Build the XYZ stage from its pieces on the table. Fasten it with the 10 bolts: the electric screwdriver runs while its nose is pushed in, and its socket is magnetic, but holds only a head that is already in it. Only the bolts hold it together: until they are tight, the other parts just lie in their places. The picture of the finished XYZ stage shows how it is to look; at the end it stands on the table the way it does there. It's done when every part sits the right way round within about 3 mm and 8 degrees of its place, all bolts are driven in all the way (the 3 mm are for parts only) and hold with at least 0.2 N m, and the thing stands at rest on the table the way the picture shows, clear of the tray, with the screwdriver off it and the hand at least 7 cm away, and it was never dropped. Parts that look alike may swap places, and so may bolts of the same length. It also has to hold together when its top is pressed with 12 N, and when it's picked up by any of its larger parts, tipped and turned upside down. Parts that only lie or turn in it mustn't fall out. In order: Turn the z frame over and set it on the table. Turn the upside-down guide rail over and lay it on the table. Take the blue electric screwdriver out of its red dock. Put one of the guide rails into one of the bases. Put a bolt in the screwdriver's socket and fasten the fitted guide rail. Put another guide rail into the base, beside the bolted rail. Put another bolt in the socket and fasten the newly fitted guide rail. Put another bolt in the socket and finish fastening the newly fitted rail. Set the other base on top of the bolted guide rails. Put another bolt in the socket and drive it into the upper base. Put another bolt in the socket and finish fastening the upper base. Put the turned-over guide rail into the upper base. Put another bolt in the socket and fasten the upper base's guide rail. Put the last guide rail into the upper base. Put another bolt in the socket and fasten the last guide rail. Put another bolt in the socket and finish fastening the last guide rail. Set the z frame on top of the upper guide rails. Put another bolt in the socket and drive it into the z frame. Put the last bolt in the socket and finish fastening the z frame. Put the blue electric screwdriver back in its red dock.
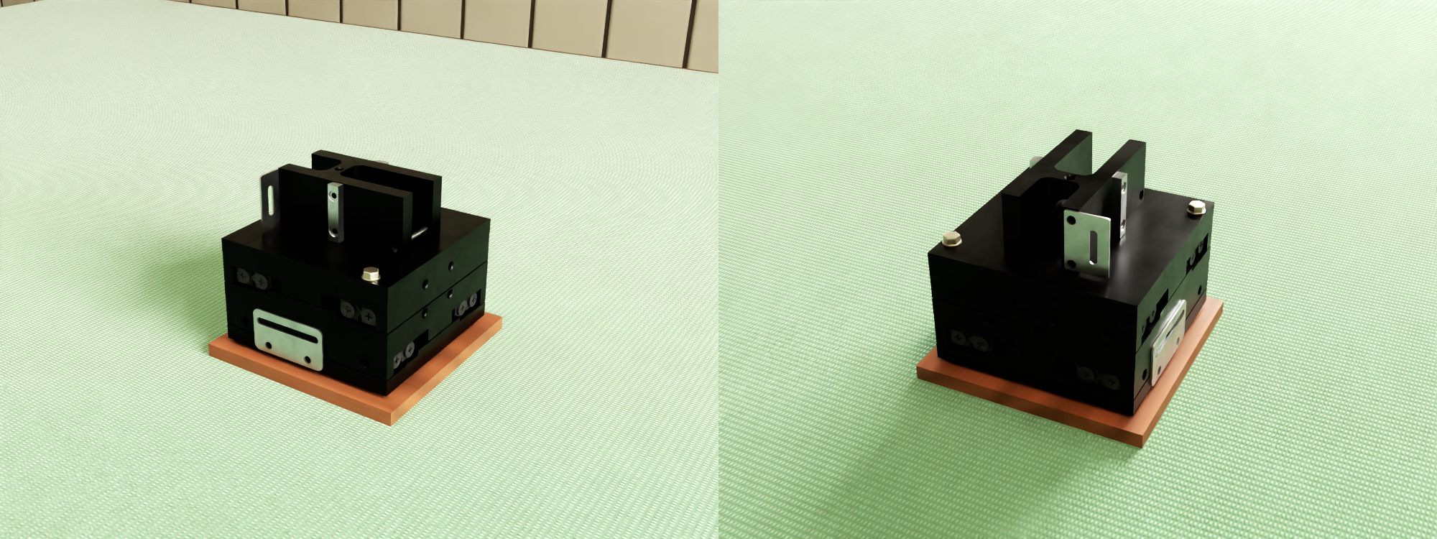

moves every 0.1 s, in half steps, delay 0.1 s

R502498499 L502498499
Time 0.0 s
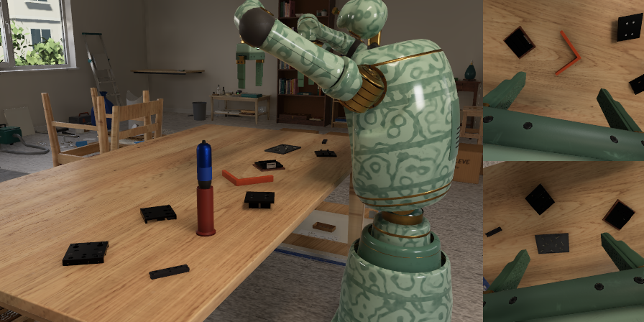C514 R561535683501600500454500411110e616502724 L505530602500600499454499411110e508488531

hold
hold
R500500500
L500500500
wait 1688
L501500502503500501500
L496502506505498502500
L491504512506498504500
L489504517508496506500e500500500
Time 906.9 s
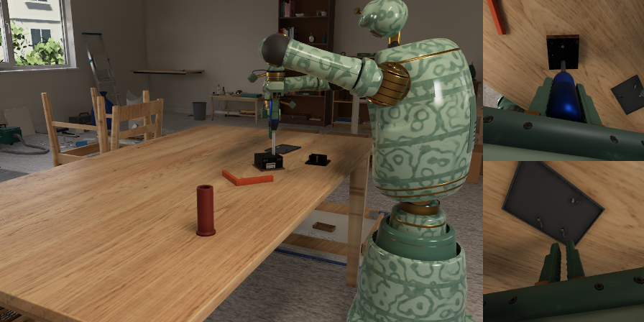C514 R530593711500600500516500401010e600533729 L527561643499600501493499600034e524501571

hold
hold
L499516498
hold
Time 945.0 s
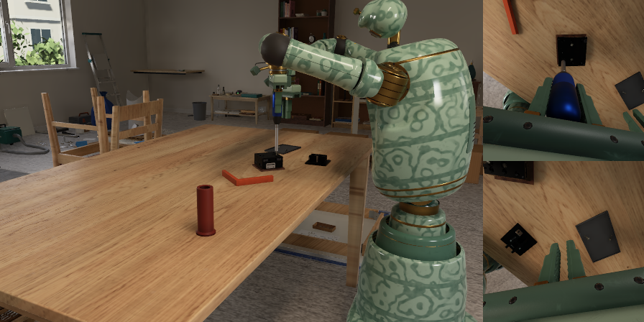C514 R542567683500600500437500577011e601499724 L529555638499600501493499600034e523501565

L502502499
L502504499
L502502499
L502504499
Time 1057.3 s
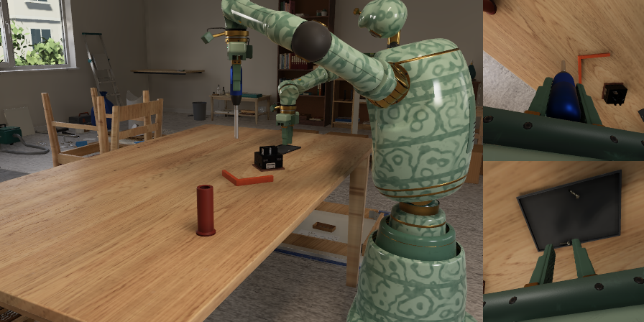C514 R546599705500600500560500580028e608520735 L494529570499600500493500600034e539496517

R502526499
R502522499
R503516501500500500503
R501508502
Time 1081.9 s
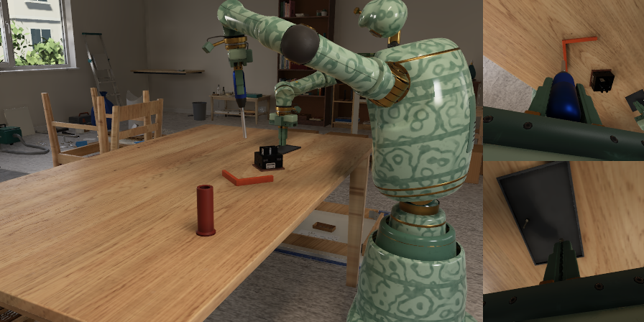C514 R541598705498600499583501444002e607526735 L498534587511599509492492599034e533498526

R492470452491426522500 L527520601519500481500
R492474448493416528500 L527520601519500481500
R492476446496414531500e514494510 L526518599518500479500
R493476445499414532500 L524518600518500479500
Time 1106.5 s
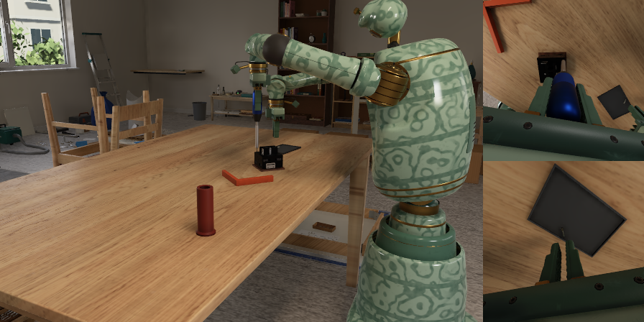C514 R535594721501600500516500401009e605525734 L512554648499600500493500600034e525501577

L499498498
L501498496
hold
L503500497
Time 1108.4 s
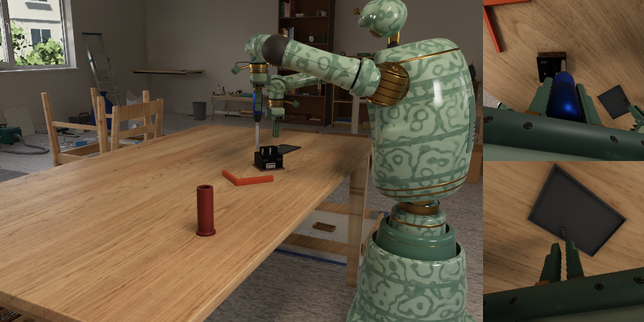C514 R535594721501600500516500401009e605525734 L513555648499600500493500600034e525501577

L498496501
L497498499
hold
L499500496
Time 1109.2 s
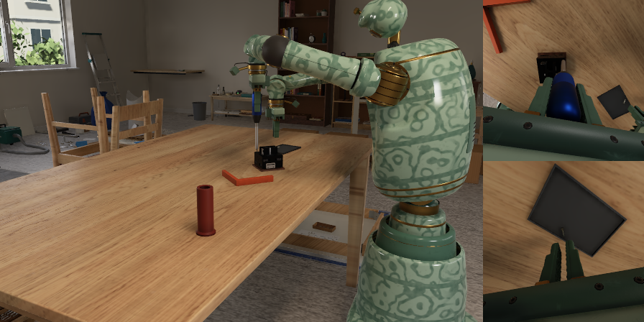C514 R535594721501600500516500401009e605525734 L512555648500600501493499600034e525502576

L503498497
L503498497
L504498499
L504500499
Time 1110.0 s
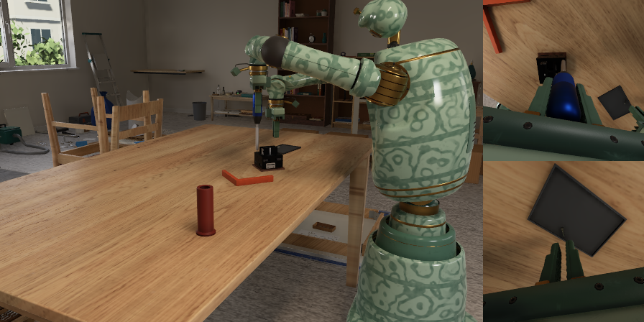C514 R535594721501600500516500401009e605525734 L513556648499600501493499600034e524502576

hold
hold
hold
hold
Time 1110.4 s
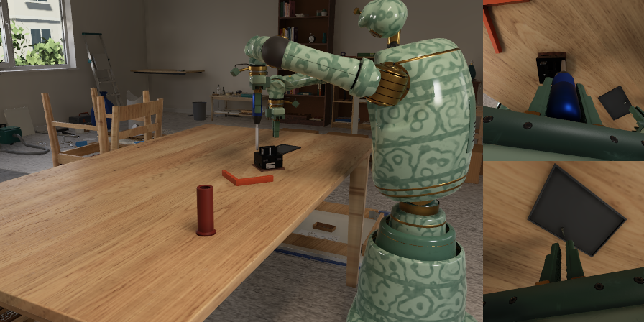C514 R535594721501600500516500401009e605525734 L513556648500600500493500600034e524502577

L501502497
L501508497
L500512500
L500514500
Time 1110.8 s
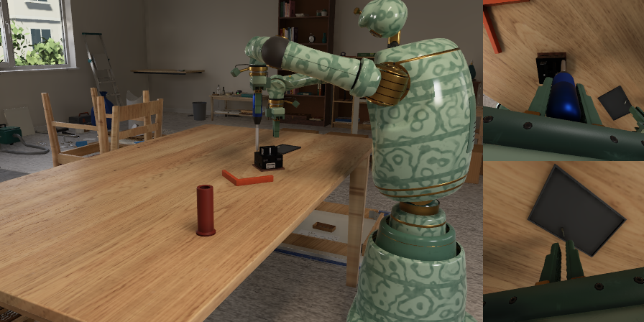C514 R536594721500600500516500401009e605525734 L513557648499600501493499600034e524503576

L499514498
L499512498
L499514498
hold
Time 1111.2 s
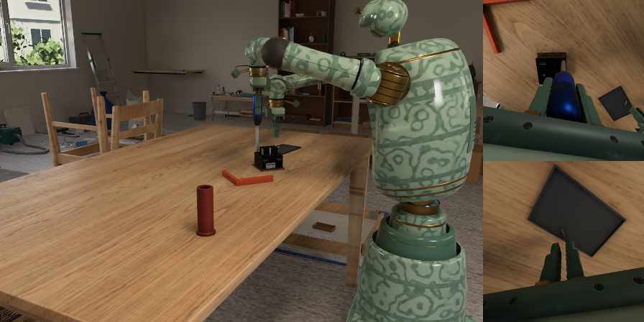C514 R536594721500600500516500401009e605525734 L513557648499600501493499600034e524503576

L499516498
L497516499
hold
L497518499
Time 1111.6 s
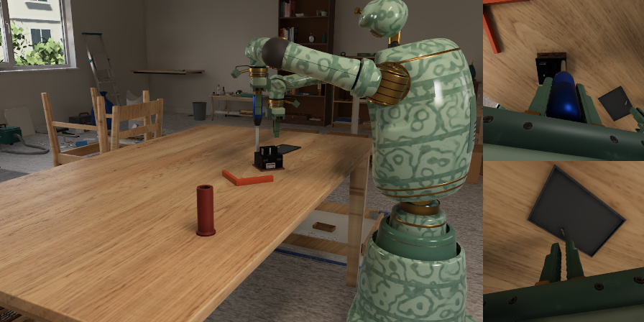C514 R536594721500600500516500401009e605525734 L513558648499600501493499600034e524504576

hold
hold
hold
hold
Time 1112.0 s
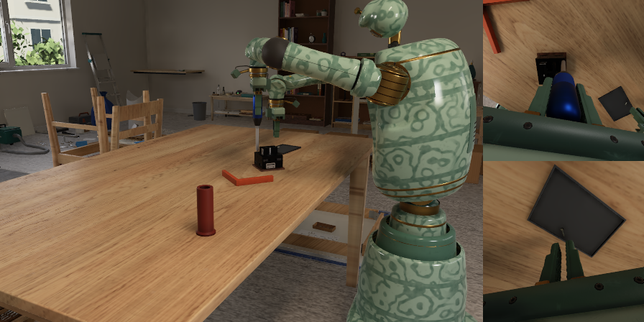C514 R536594721500600500516500401009e605525734 L513558648499600501493499600034e524504576

hold
hold
L499518498
hold
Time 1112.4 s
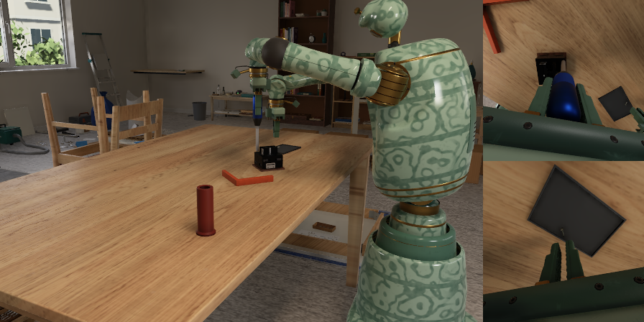C514 R536593721500600500516500401009e605525734 L513558648499600501493499600034e524504576

hold
hold
L497518499
hold
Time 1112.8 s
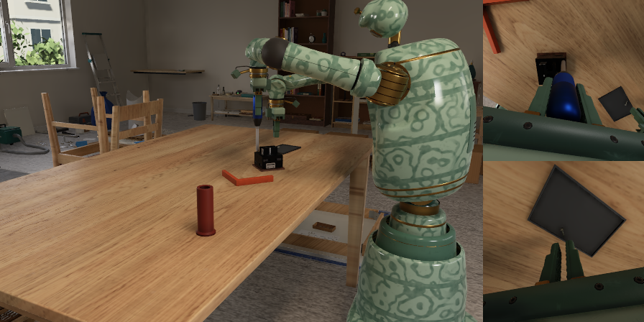C514 R536593721500600500516500401009e605525734 L513558648499600501493499600034e524504576

hold
hold
hold
L497518499
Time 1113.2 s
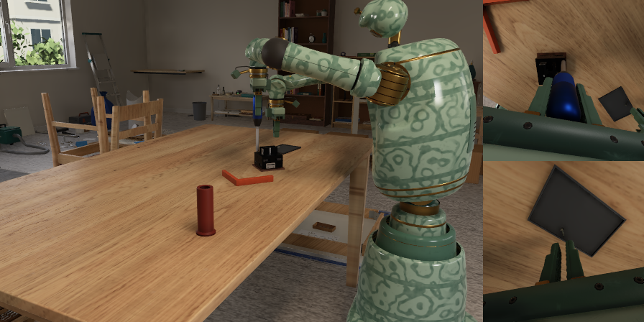C514 R536593721500600500516500401009e605525734 L513558648499600501493499600034e524504576

hold
hold
hold
L499518498
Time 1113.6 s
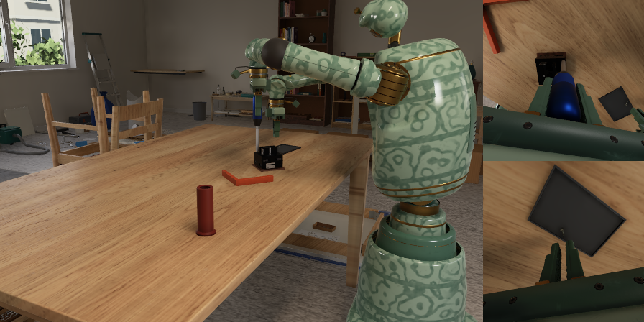C514 R536593721500600500516500401009e605525734 L513558648499600501493499600034e524504576

hold
hold
L497518499
hold
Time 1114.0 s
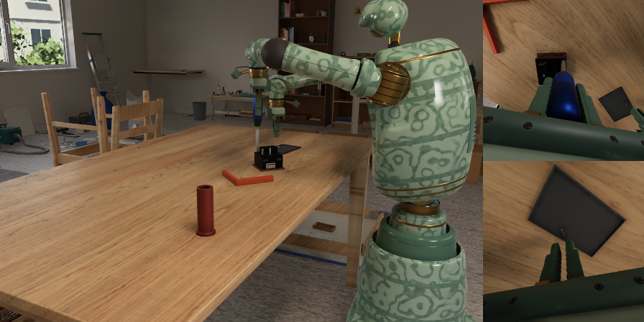C514 R536593721500600500516500401009e605525734 L513558648499600501493499600034e524504576

hold
L497518499
hold
hold
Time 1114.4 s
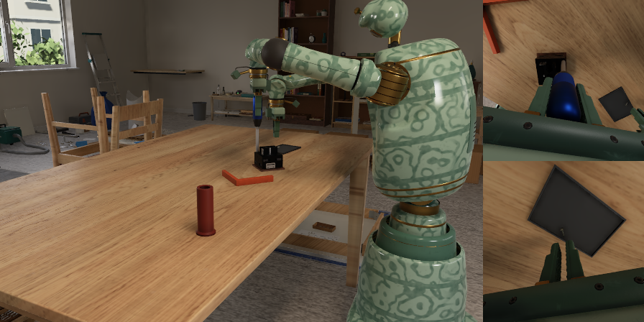C514 R536593721500600500516500401009e605525734 L513559648499600501493499600034e524504576

L499518498
hold
L497518499
hold
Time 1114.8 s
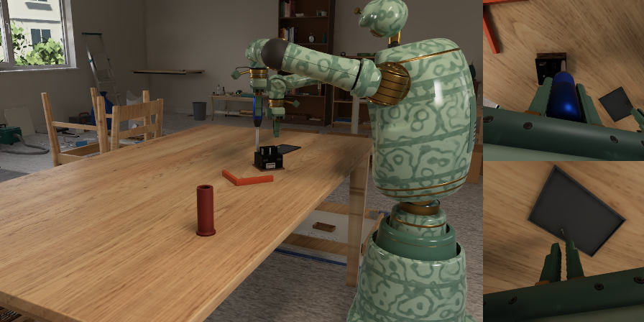C514 R536593721500600500516500401009e605525734 L513559648499600501493499600034e524504576

L497518499
hold
L497520499
hold
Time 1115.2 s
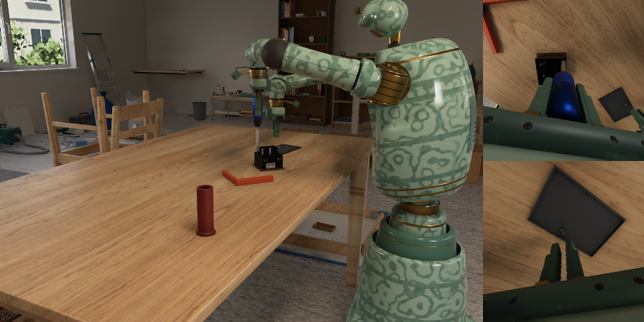C514 R536593721500600500516500401009e605525734 L513559648499600501493499600034e524504576

hold
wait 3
Le500498500
hold
hold
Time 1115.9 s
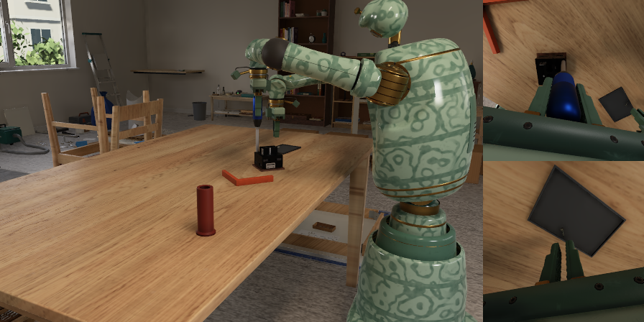C514 R536593721500600500516500401009e605525734 L513559648499600501493499600034e524503576

hold
hold
hold
hold
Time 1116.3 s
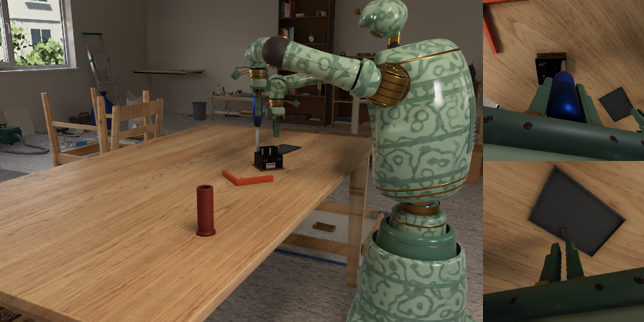C514 R536593721500600500516500401009e605525734 L513559648499600501493499600034e524503577

hold
hold
hold
hold
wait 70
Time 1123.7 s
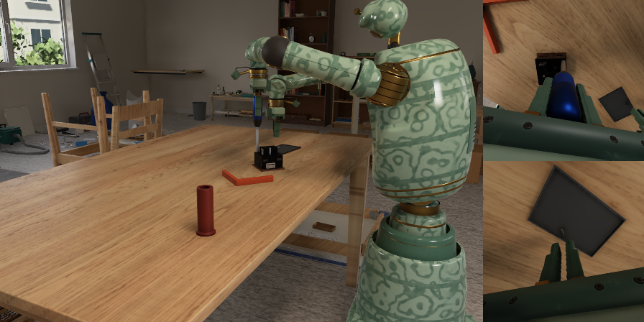C514 R536593721500600500516500401009e605525734 L513559648499600501493499600034e524503577

hold
hold
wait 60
R503504501 L499518498
R504508501 L499514498
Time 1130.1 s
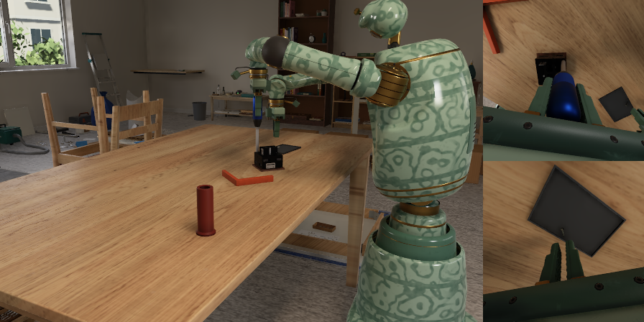C514 R536593721500600500516500401009e605525734 L513559648499600501493499600034e524503577

R510516503500502500500 L499510498
R514524504500504500500 L499502498
R518528502 L499488498
R517530500500502500500 L499472498
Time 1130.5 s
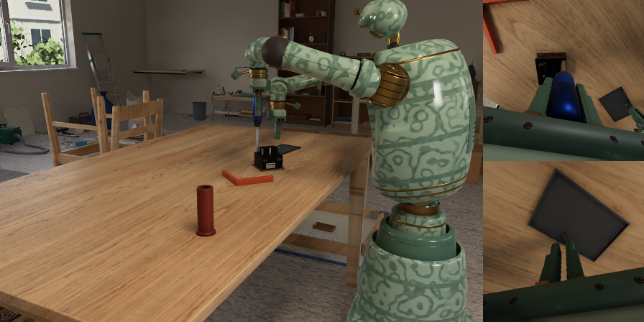C514 R538597722500600500515500401009e607526735 L513558648499600501493499600034e524502576

R511528500 L500458500
R506526500 L503442501
R504522499 L503446497501500497500
R502518499 L500452494506500494500
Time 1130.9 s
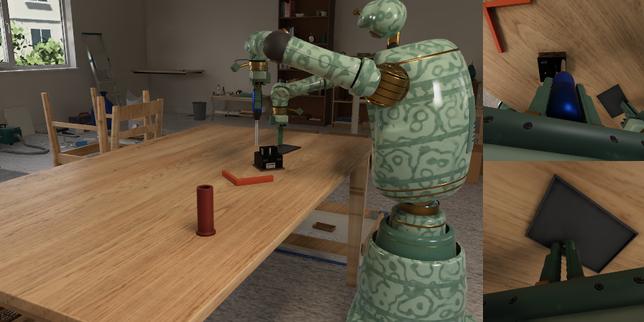C514 R540603722500600500514500401009e609530736 L513551648499600500493500600034e526498577

R501512497 L495466485511500488500
R501506497 L494478477515500482500
L493490468519500476500
R500500500500500500497 L492498465524500471500
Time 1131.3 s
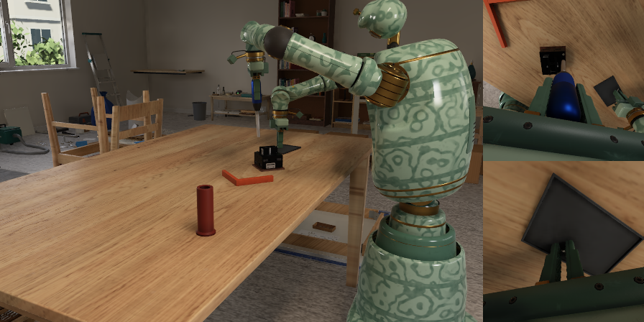C514 R540605722500600500514500401009e608531736 L512544645507599507493493600034e526497572

R502500499 L491500463525500470500
L492498465524500471500
R504500499 L493496468520500474500
R506500498 L494496472517500477500
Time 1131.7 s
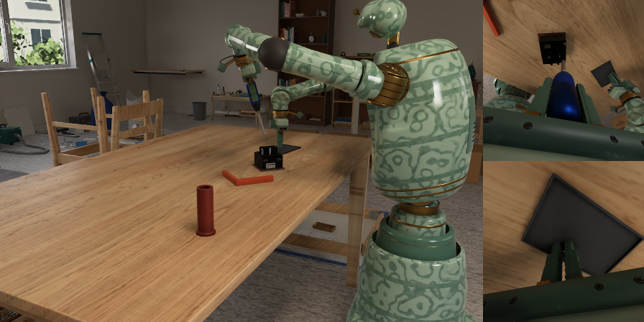C514 R540605722500600500514500401006e608531736 L510543638527593524490478597034e522505559

R507500495500500500497 L496498478513500483500
R509500495 L498498484509500488500
R510500492
R512500492
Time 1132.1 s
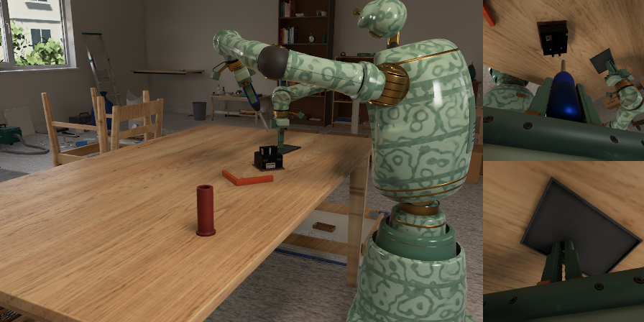C514 R541605721500600500514500401006e609531736 L509543633539586533486470594034e521509553

R511500494
R507500495500500500504
hold
L500498500502500499500
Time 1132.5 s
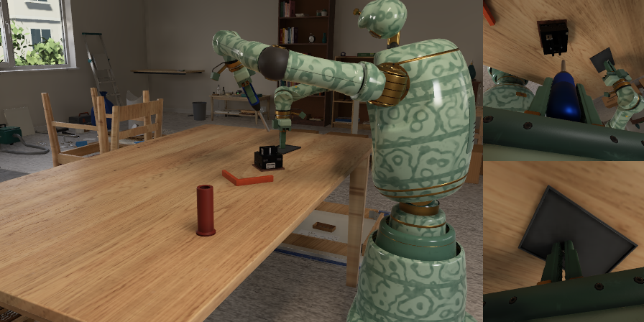C514 R543605720500600500514500401008e610531737 L509543633540586533486470594034e521509553

R499500498
R497498499
R493498498
R491498499
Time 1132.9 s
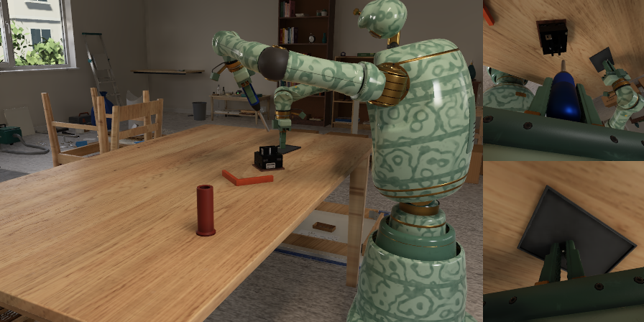C514 R543605719500600500514500401010e610531737 L508543633540585534486469594034e521510553

R489500498
R488498496
R490498497
R491500499
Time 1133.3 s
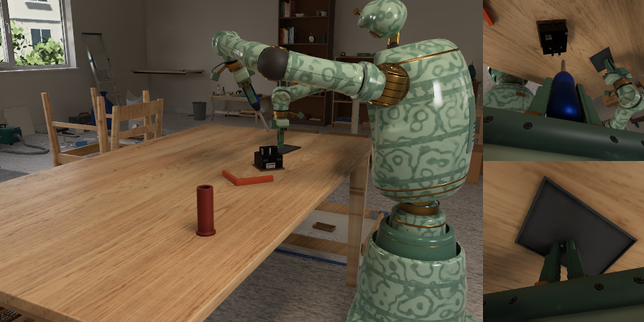C514 R540605719501600500514500401010e608531735 L509543633540585534486469594034e521510553

R495502498
R497502497
hold
hold
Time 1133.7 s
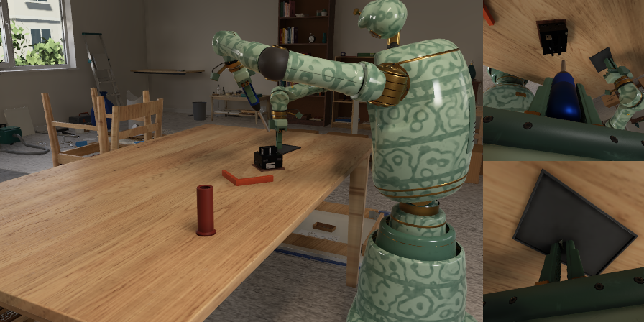C514 R539605719500600500514500401010e607532735 L509543633540585534486469594034e521510553

hold
R502502499500500500497
hold
hold
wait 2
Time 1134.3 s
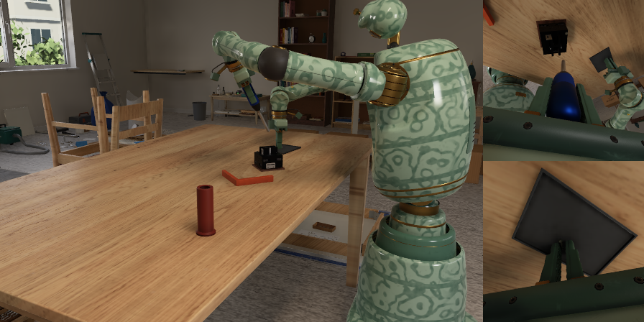C514 R539606719500600500514500401004e607532735 L509543633540585534486469594034e521510553

R500502500500500500497
hold
R502502499
R502502499
hold
R502502499500500500505
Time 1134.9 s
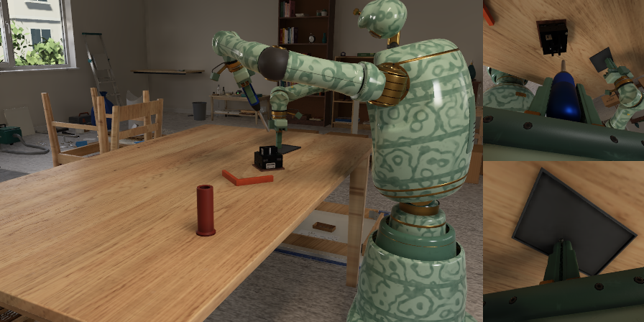C514 R539605719500600500514500401002e607532734 L508543633540585534486469594034e521510553

hold
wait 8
R502498499
R502492499
R500478500
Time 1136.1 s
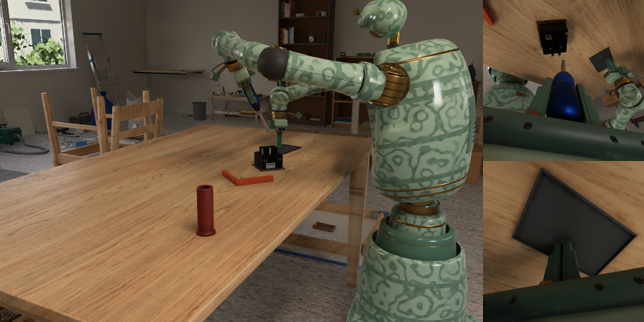C514 R539605719501600500514500401002e607532734 L508543633540585534486469594034e521510553

R501466497498496501500
R500460489497484503500
R499458479496470506500
R499462468495450510500
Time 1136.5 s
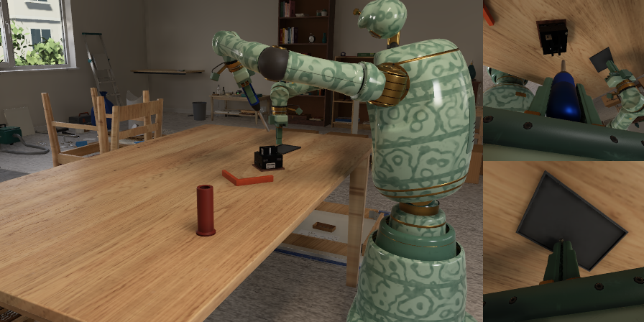C514 R538600718499600499519499402002e608529735 L508543633540585534486469594034e521510553

R500468458493432515500
R497476450494418519500e516488509
R496480446495414523500
R495480444499410526500 L501496497
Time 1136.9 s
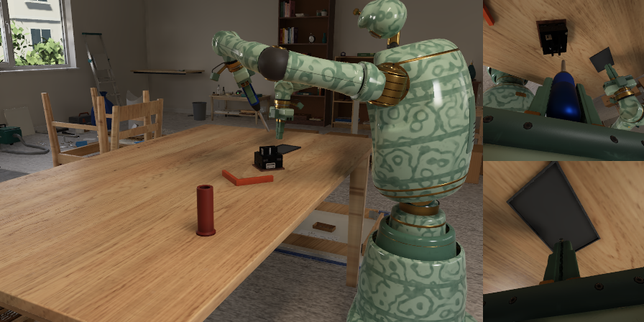C514 R538593710491599493560499420002e610526737 L509543633540585534486469594034e521510553

R495482444499410528500
R497482444502412531500
R498480446505414532500
R499480443508414535500
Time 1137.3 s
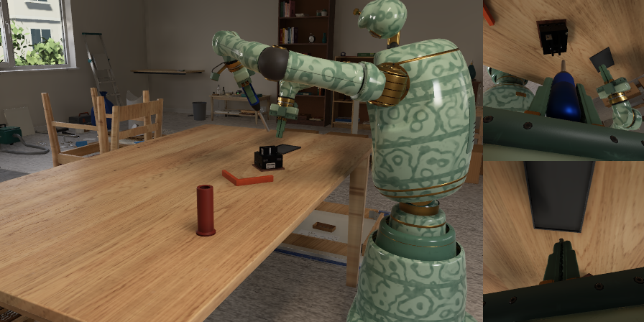C514 R537590698479596483595515473002e613526739 L508543633540585534486469594034e521510553

R499480443511414537500e510496503
R497480444514416540500
R496478446517418543500
R498480446520418544500
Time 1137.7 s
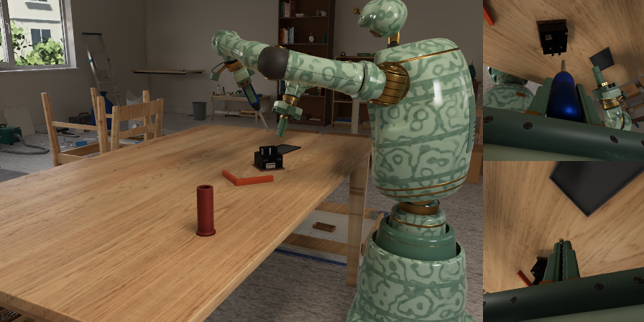C514 R536585687468591474585540534002e615525739 L508543633540585534486469594034e522509553

R497480444520420546500
R497478444523422547500
R497478444525424548500e496492499
R498476446529426551500
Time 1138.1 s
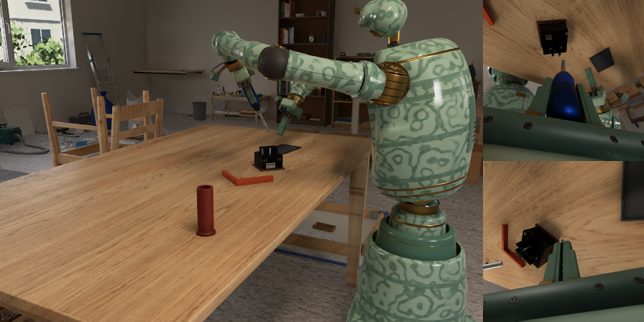C514 R536582675457583465536551578002e615526739 L508543633540585534486469594034e522509553

R500478445531430553500
R500476445532432554500
R498478448531436553500
R495486451530446549500e483494489
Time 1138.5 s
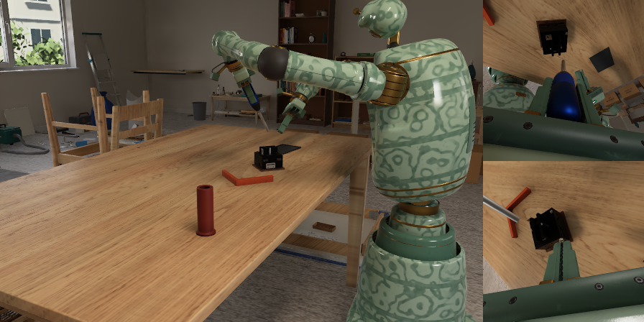C514 R535577664448574457474534590002e613524739 L508543633540585534486469594034e521509553

R490496453525456542500
R485510457519470529500
R479520463510482518500
R476524473505492509500
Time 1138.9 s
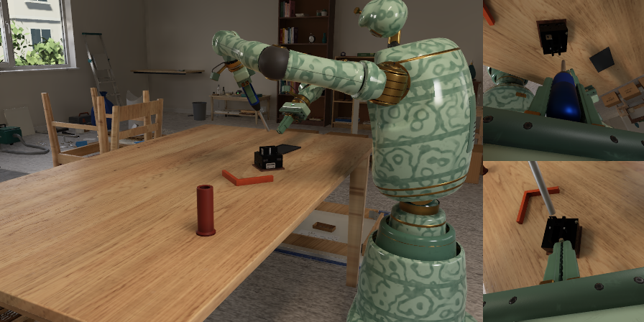C514 R533576654442566452439504579002e608524736 L509543633540585534486469594034e522509553

R476524479
R483518487
R490510491
R496502495
